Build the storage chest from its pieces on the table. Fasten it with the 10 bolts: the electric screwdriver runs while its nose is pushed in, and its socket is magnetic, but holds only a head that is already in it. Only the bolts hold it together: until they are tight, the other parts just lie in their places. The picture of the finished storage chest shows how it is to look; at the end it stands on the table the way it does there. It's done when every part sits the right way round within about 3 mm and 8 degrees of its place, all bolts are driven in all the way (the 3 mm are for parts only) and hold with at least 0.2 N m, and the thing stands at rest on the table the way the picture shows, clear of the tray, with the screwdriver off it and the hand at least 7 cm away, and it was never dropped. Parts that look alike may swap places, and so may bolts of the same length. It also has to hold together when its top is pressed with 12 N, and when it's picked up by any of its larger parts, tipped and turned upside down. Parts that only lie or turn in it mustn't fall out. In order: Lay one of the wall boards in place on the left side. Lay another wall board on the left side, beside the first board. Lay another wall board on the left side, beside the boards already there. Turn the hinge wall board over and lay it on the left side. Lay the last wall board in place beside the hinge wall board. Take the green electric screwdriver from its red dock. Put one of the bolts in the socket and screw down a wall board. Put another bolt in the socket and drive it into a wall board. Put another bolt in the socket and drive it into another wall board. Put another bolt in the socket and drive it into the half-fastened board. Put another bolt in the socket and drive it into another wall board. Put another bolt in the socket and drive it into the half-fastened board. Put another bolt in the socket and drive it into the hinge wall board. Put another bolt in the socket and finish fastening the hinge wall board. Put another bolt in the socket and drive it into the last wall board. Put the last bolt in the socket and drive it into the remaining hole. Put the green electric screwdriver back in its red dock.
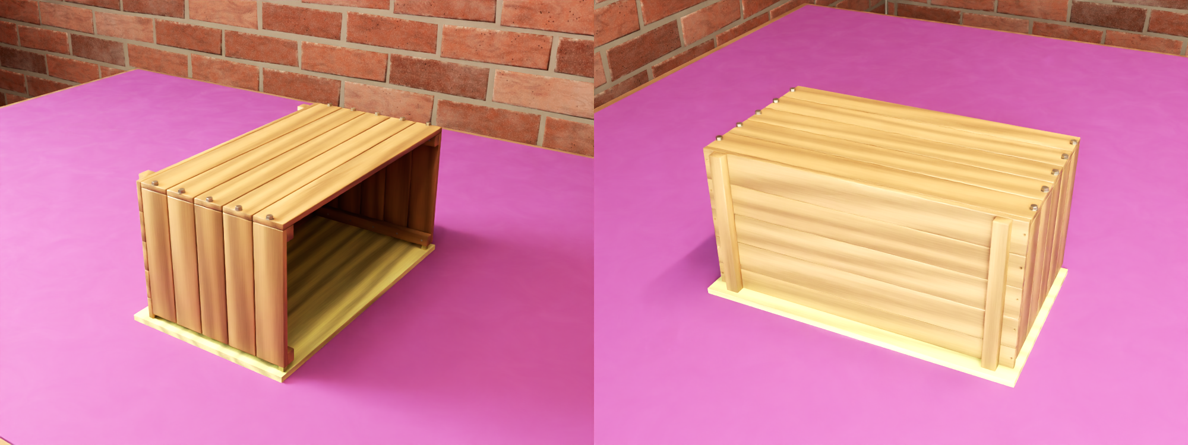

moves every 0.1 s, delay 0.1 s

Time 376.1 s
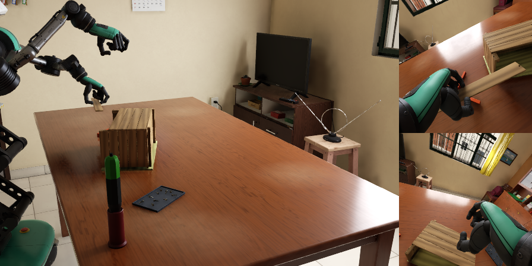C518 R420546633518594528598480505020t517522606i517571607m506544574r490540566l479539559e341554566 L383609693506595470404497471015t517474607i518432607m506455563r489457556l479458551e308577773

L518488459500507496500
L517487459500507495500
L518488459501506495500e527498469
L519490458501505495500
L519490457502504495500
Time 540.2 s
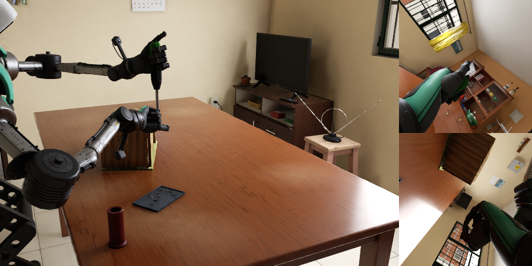C518 R474594558588525540457509590000t518540607i519553608m507545563r490543556l478542551e424584436 L466534562526473407407519468000t566405578i521457588m505467578r489466577l471453578e354557636

L515489459501514500500
L513495464502512500500
L507506477502507500500
L502515491501503500500
R499499500 L499517499e502506498
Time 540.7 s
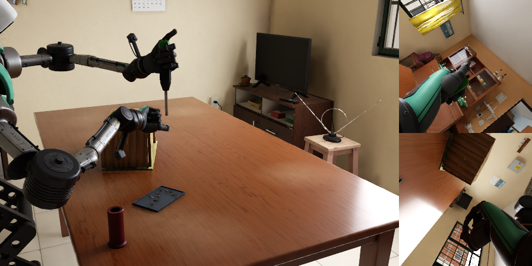C518 R474594558588525540457509590000t518540607i519553608m507545563r490543556l478542551e424584436 L472533545507474404403519488000t566405578i521457588m505467578r489466577l471453578e370547626

L499511500
L499505499
R499499499
hold
hold
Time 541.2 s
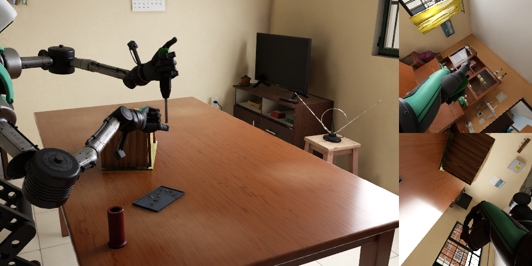C518 R474594558588525540457509590000t518540607i519553608m507545563r490543556l478542551e424584436 L472538545507473404403519488000t566405578i521457588m505467578r489466577l471453578e371550626

hold
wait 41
L498499499501502500500
L498500499501504500500
L498500499501505500500
L499500498501504500500
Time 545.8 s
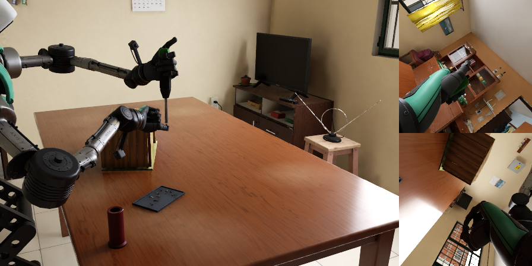C518 R474594558588525540457509590000t518540607i519553608m507545563r490543556l478542551e424584436 L471538545503474404402519492000t566405578i521457588m505467578r489466577l471453578e371548626

L499499499
hold
hold
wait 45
L498500498500502500500
L497502497500504500500
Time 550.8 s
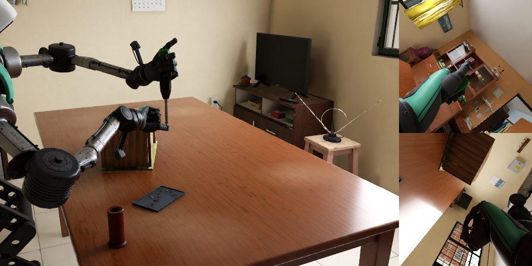C518 R474594558588525540457509590000t518540607i519553608m507545563r490543556l478542551e424584436 L471538545501474403402519494000t566405578i521457588m505467578r489466577l471453578e372547625

L499501499501501500500
R500499500t499503499 L501500501501497500500
L501499500501494499500
L499499498501494499500
L498499498501499500500
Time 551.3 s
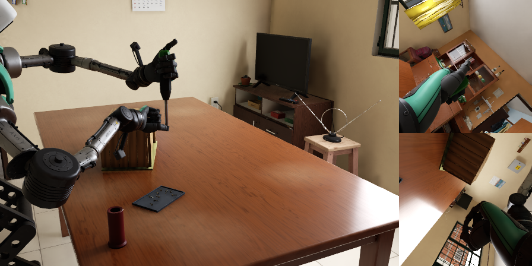C518 R474594558588525540457509590000t518540607i519553608m507545563r490543556l478542551e424584436 L471539545502474404402519493000t566405578i521457588m505467578r489466577l471453578e372549625

Rt501505497i501497499 L496500498500504501500
R500500500t501505497i501496499 L496499499500508500500
Rt501505497i501496498 L497500500501510500500
R499500500 L498499502501510500500
Rt501505497 L499499501501507500500
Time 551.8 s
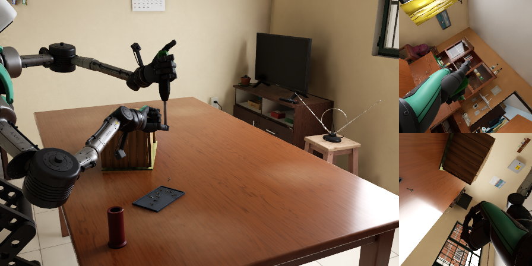C518 R474594558588525540457509590000t518541606i520551607m507545563r490543556l478542551e424584436 L469539544495474404402519500000t566405578i521457588m505467578r489466577l471453578e373547624

L500499500501502499500
L500499499501497499500
L500499498500494500500l500501499
L499499498500494500500
L500499499501496500500m500499495
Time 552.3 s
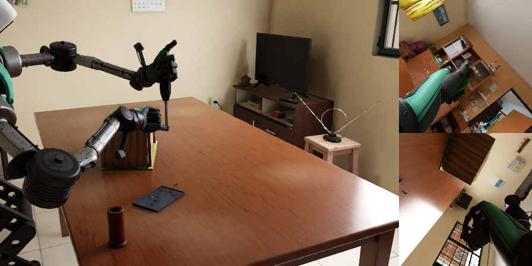C518 R474594558588525540457509590000t518541606i520551607m507545563r490543556l478542551e424584436 L470540544494474404402519501000t566405578i521457588m505467578r489466577l471453578e374546623

L500498500
L500496501
L500495500
hold
hold
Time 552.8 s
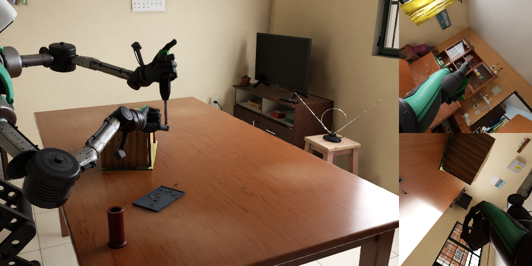C518 R474594558588525540457509590000t518541606i520551607m507545563r490543556l478542551e424584436 L470539544497474403402519498000t566405578i521457588m505467578r489466577l471453578e373547624

L499498500
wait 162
R499499500500500501500 L499498499
R498495498503503502500t500503498i500498499m500499502r500499502l500499501 L500492499e501494500
R497490496505508504500t500499499i499503500m499499507r500497503l501499503 L500485499501499500500
R496486494507512507500t500496500i499506501r500498508l500499505 L499481500503495500500
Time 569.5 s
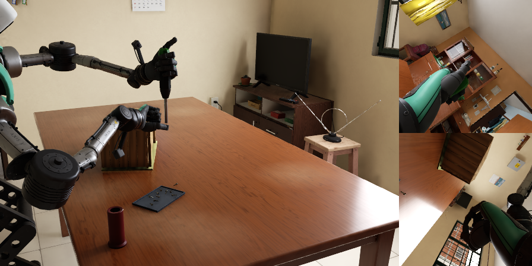C518 R473593558589526538459506591000t517541606i520551607m507544564r490542557l478541551e424584436 L470537544497474404402519498000t566405578i521457588m505467578r489466577l471453578e373546624

R495481493509514507500t500495500i499506500m500500506r500499505l500499505 L497479502507490501500
R494482492510515507500i499504500m500500502r500500503l500499503 L495482504509487502500
R495482492510516508500m500500502r500500502l500500502 L495487503510486502500
R497484493509515507500m500500502r500500502l500500502e494514514 L496491502509486502500
R497487495507513506500r500500502 L497493499508489502500
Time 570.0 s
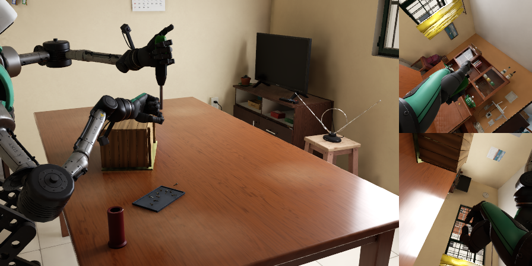C518 R472585553592534520484486598000t517536606i518557608m506544571r490540564l478540557e419594440 L470529545517486402403517481000t566405578i521457588m505467578r489466577l471453578e367544629

R496488495507512506500m500500502r500500502l501499502 L496493499508490502500i500502497
R495486494508513507500m500500502 L495490503509488501500
R494483492509514507500 L496486510508484501500e504556483
R494483492509515507500 L497480514505482499500m500499494r500500496
R495483491509516507500 L499477515502483497500
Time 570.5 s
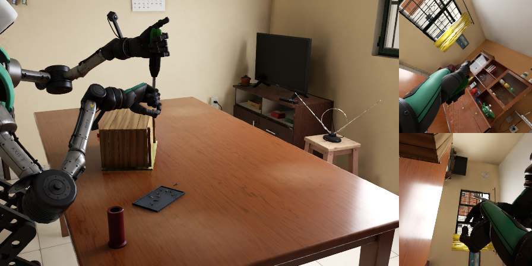C518 R470578549590544504510471595000t517536606i518558608m506544574r490540566l479539559e417600449 L469526548539500408410518461000t566405578i521457588m505467577r489466576l471453578e366568627

R495483492510516508500 L501474515497486494500
R494483492510516508500 L504474515492490493500
R495483492509515508500 L505481513488496493500l500501499
R496485493509515507500 L505488510487502493500
R497494494510516507500 L503494506488505494500
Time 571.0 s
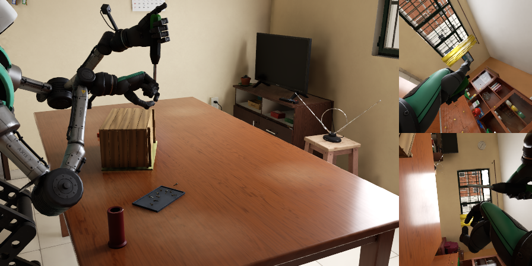C518 R467570544581557489540459582000t517536606i518558608m506544574r490540566l479539559e416605463 L471515557554485417420520444000t566405578i521458588m505468577r489466576l471454577e369579619

R498504497510516507500 L501496504491505495500
R500513500510516506500 L500498501495503497500
R502519503510515506500
R502522504511515506500 L499498499
R503523504511515506500e495502509
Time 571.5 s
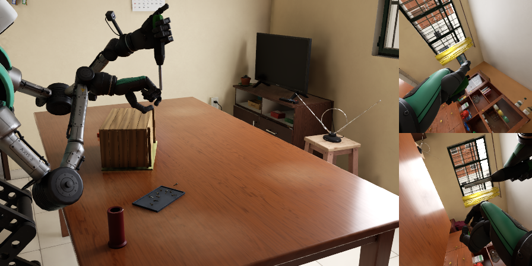C518 R467576544569570480565452559000t517536606i518558608m506544574r490540566l479539559e412608474 L472514558548472417418519446000t566405578i521458588m505468577r489466576l471454577e369584615

R504523505511515506500e501498506
R505524506511515506500 L499498499501500501500
R505526506511515506500
R504526506511515506500
R504524505511515506500
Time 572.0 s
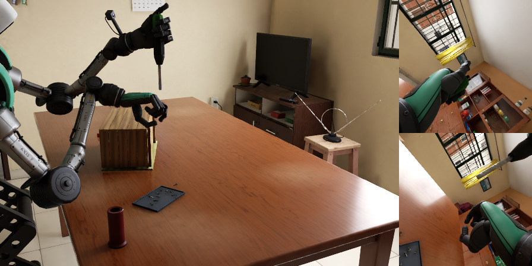C518 R469589546555581478583452529000t517536606i518558608m506544574r490540566l479539559e409609479 L472513558548472417418518446000t566405578i521458588m505468577r489466576l471454577e369584615

R504524505511515506500
R505524505511515506500
R504524506511515505500
R503525507511515505500e493500515
R503526507511515506500e500497511
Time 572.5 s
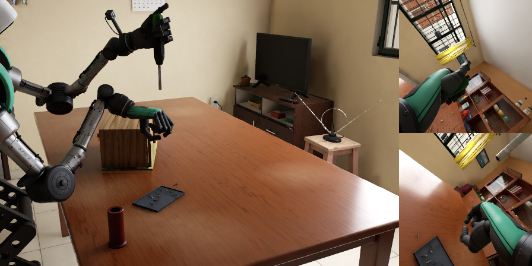C518 R470603550540590483591458496000t517536606i518558608m506544574r490540566l479539559e403611488 L472513558548473417418518446000t566405578i521458588m505468577r489466576l471454577e369584615

R504526507511515506500e507494507
R504525507511515506500e510492505
R504526506511515506500e511492504
R504525505512515506500e507494506
R504525505512515506500e505495506
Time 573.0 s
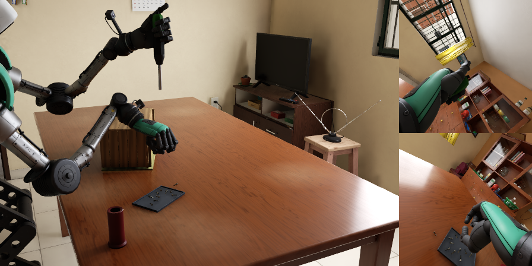C518 R472617553527596492589472464000t517536606i518558608m506544574r490540566l479539559e405608492 L472513558548473417418518446000t566405578i521458588m505468577r489466576l471454577e369584615

R504525505512514506500e507493505
R504527505511514506500e509492503
R504527504511515506500e509493502
R503529504511514506500e508494502
R502528504510512505500 L500499500
